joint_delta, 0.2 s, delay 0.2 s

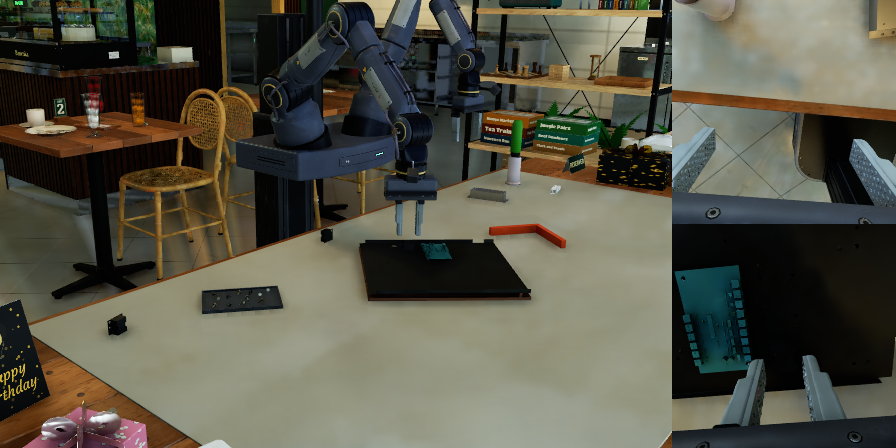R joints 1 56 -22 74 -2 46 34, 568 -322 59, 1 -1 -100, -72 -69 0, 30. L joints 7 10 -17 130 -27 35 -2, 301 331 153, 0 0 -100, 1 -100 0, 110. Torso joints 531. Base. Camera 1452 -1551 546, -64 71 -30, 74 67 1

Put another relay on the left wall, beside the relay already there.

R515447515605484399439508 L502500501499503502493500 B500500500
